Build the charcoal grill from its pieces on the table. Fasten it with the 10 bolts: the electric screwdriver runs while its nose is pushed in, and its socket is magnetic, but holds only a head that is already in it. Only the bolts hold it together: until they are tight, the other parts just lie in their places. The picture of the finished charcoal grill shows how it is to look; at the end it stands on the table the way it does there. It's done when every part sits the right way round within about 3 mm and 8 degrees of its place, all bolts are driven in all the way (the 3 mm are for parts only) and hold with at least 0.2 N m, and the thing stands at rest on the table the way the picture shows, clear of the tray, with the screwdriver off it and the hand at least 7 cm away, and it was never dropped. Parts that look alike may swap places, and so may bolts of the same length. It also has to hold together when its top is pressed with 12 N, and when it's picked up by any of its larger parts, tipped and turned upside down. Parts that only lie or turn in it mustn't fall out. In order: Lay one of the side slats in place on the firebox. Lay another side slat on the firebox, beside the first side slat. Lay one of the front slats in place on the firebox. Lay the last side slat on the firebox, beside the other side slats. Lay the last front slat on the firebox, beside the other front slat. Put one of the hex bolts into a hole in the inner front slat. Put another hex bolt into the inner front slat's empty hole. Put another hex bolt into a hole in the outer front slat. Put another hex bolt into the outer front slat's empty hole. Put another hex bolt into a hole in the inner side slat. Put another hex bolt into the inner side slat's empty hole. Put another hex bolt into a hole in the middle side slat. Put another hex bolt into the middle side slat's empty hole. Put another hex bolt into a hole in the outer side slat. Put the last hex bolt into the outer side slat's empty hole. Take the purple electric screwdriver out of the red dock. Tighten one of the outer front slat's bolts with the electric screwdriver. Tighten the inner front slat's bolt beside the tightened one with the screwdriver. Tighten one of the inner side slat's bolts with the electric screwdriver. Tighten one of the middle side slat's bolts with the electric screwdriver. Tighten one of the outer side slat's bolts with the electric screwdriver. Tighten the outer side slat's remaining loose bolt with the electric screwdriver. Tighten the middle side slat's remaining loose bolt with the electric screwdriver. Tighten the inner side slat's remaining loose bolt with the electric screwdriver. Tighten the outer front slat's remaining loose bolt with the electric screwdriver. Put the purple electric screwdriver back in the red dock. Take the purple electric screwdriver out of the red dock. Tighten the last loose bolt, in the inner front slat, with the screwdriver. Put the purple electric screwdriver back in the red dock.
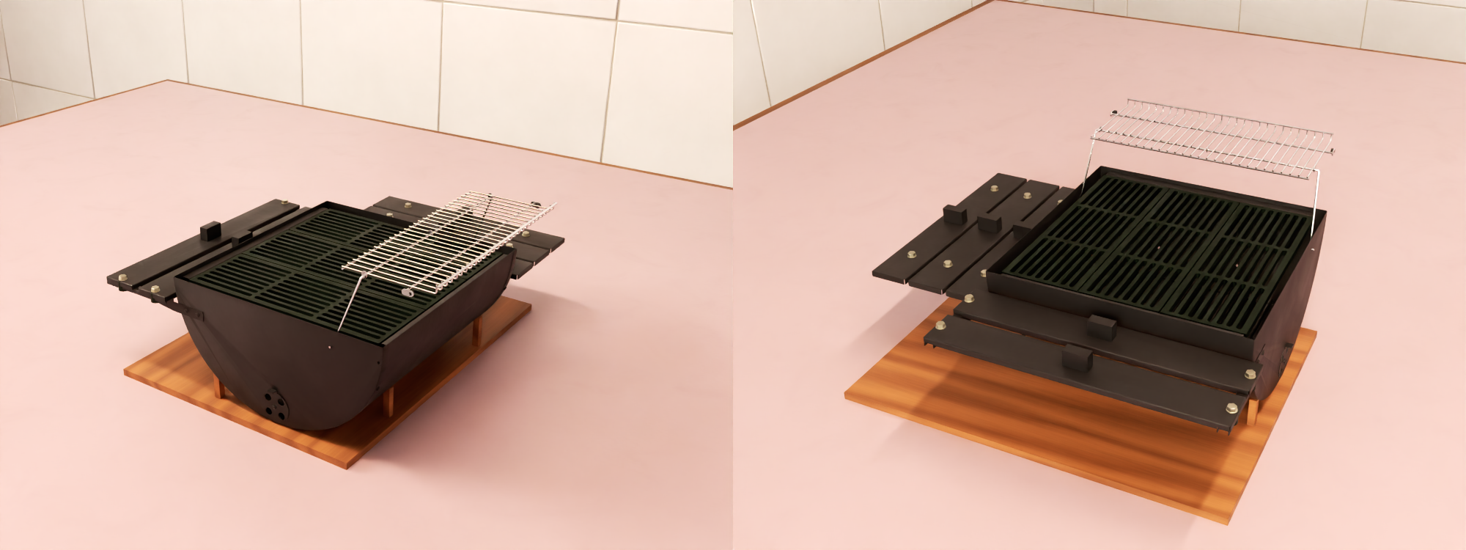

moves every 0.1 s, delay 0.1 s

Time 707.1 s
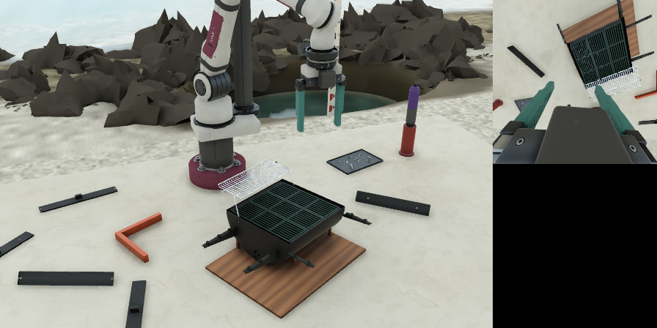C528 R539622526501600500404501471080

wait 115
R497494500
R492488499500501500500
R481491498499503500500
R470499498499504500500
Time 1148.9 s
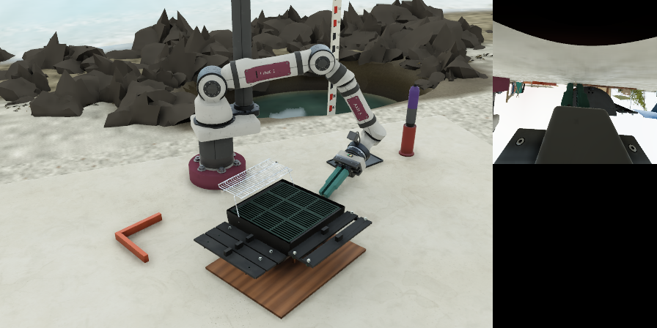C528 R549688559435542436570500429006

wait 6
R500502500501500499508
hold
hold
hold
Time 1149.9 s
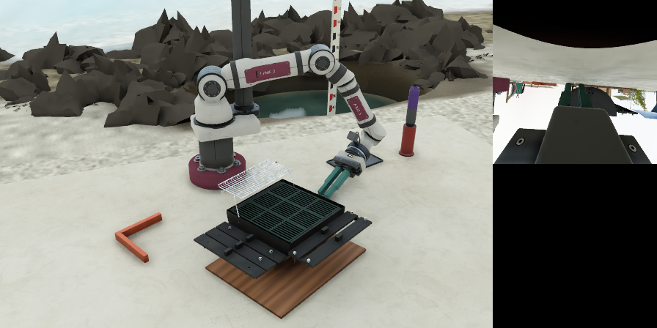C528 R549689559435543437570500429014

hold
R500494501502499501500
R501487502505498502500
R501487502514497505500
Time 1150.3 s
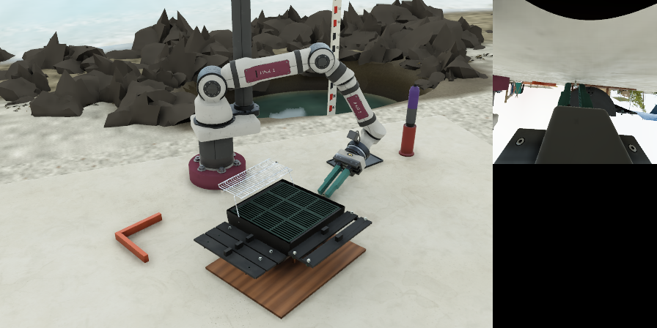C528 R549687560436544437571502429014

R501491501523495508500
R500493500529491509500
R500494500533488508500
R501495500536487506500
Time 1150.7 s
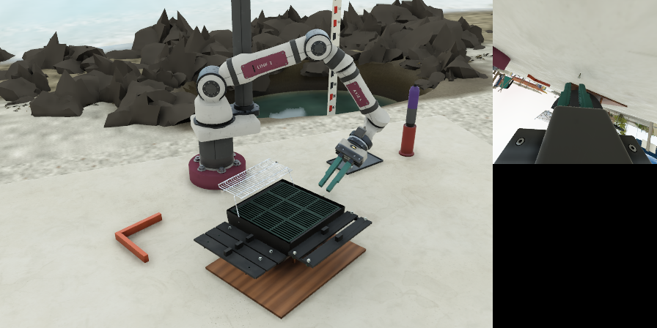C528 R549683560437558449576534444014

R501496500536486504500
R500497500535483500500
R500497500534482496500
R500497500531480493500
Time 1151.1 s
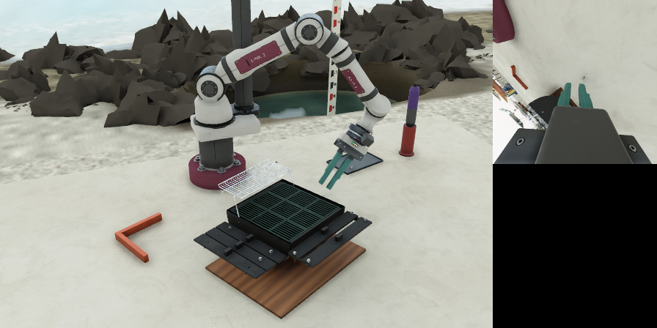C528 R549682560444578471583555489014

R500497500529479489500
R500497500525478486500
R500498500520478484500
R500499500515479484500
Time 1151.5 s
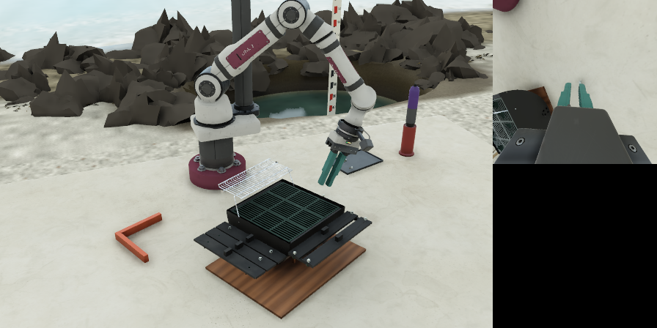C528 R549680560466594492587535536014

R500500500511480484500
R500500500507483485500
R500501500504486487500
R500503500502489490500
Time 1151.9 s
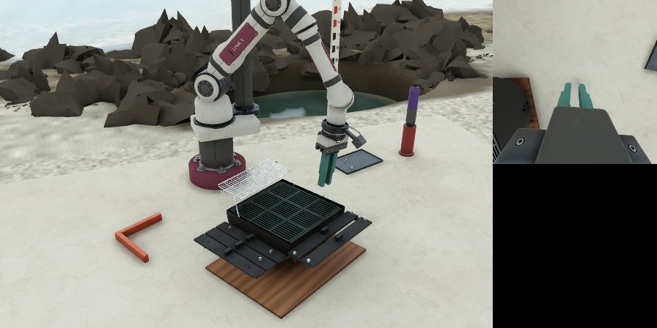C528 R549680560490600500578508563014

R500504500500492493500
R500503500499496496500
R500501500500499498500
hold
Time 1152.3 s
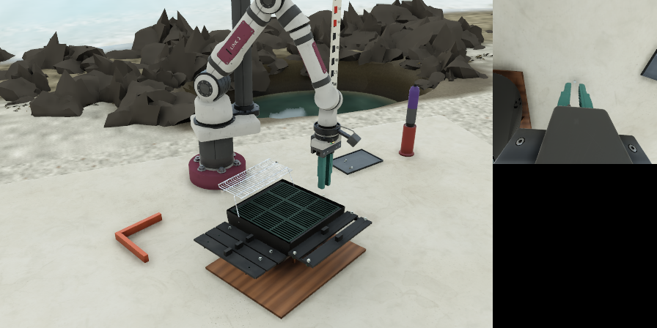C528 R549682560500600499571501570014

hold
hold
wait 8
R500504500
R501509500
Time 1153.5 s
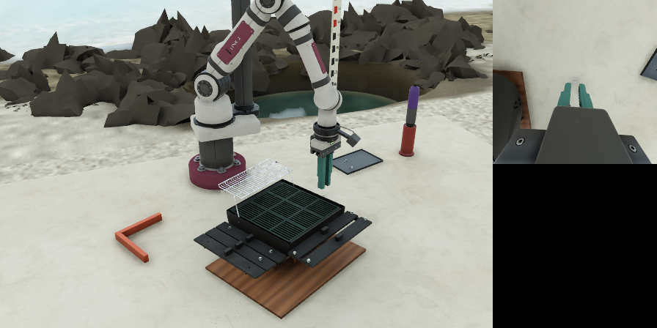C528 R549682560500600500571500570014

R501512500
R500511500
R500509500
R500507500
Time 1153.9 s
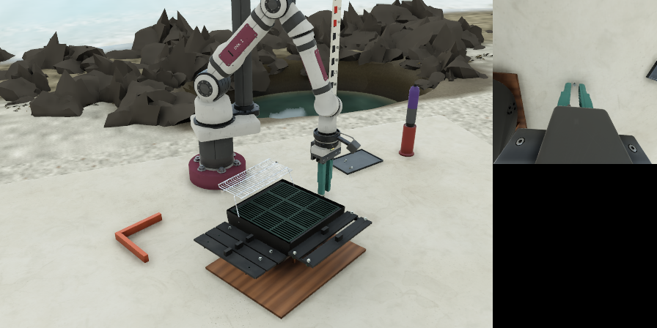C528 R550687560500600500571500570014

R500505500
hold
R500501500
hold
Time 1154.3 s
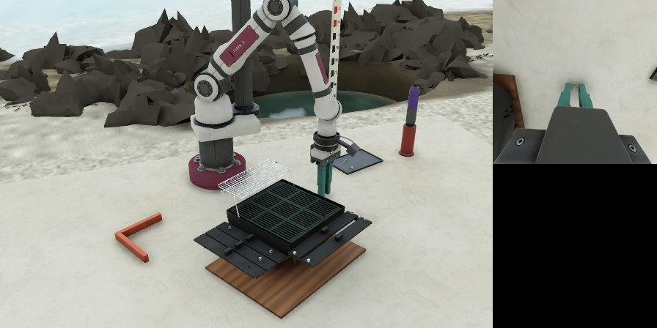C528 R550689560500600500571500570014

hold
R500500499500500500497
hold
hold
R500500500500500500497
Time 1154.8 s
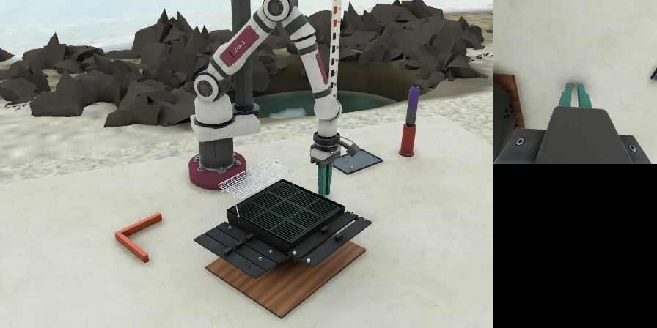C528 R550689560500600500571500570011

hold
R500500500500500500497
hold
hold
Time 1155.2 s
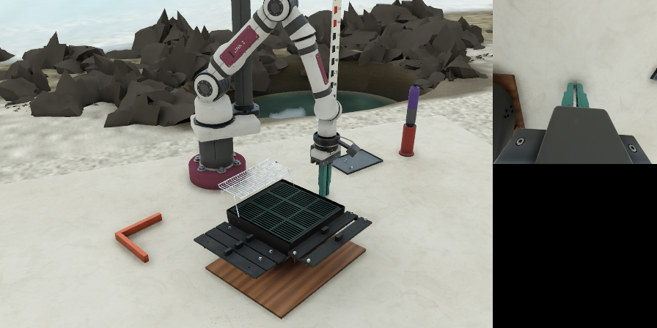C528 R550689560500600500571500570005

hold
R500501500
R500502500500500500507
R500503500
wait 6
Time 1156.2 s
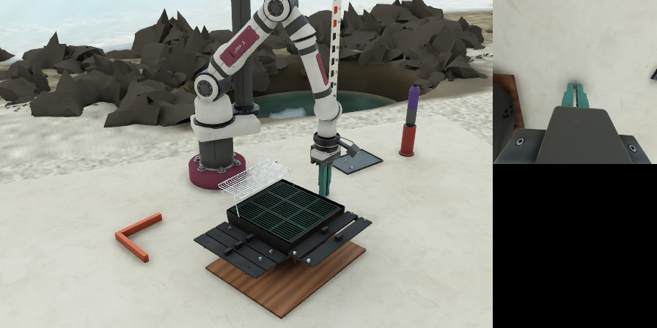C528 R550689560500600500571500570005

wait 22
R500500500500500501504
R500491500500501501500
R499481497501503502500
R497474491502507504500
R493471484502511505500
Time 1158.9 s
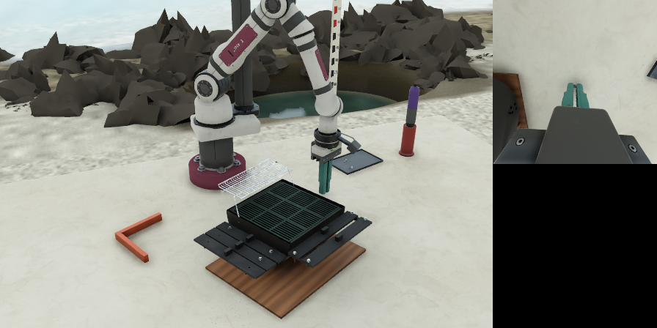C528 R549685559498600500573501569005

R488469476501515505500
R484470469500517505500
R483470464499518503500
R483472463498518502500
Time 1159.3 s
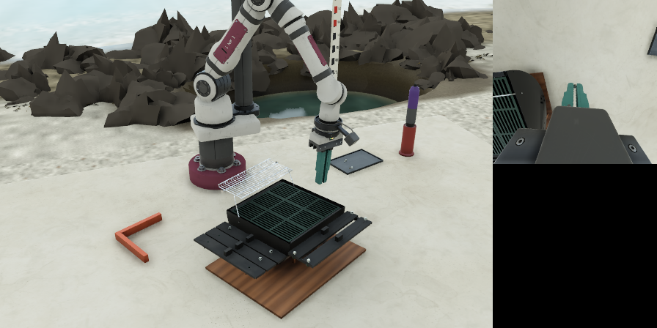C528 R545672549493600504585504552005

R482474463497518501500
R480476463497518501500
R475479464498519501500
R471483465499519501500
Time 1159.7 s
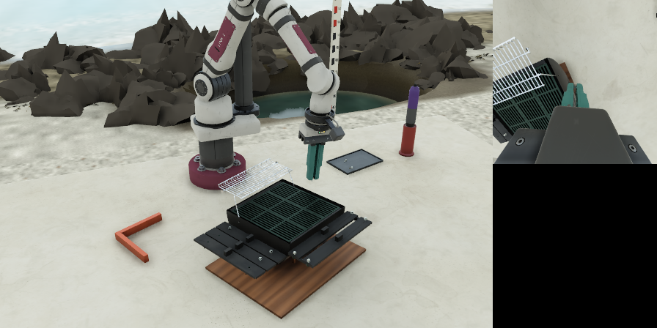C528 R537660533493600504596505527005

R468485467500519501500
R466486468500519501500
R465487468499519500500
R464488468499518500500
